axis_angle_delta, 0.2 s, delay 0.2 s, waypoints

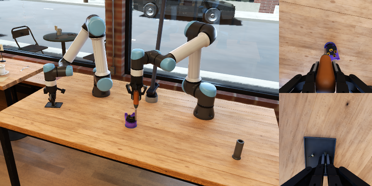R 396 -635 788, 0 0 -100, 92 39 0, 3. L 402 15 980, -1 0 -100, 17 -98 -1, 35. Camera 1699 484 1664, -85 -30 -43, -35 94 4

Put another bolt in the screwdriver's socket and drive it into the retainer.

right position: 0.0 0.0 1.8; rotation: 0.03 0.03 -1.00 0.6; gripper: 0.0
left position: 0.0 0.0 -0.4; rotation: -0.84 -0.26 0.49 1.2; gripper: 2.5
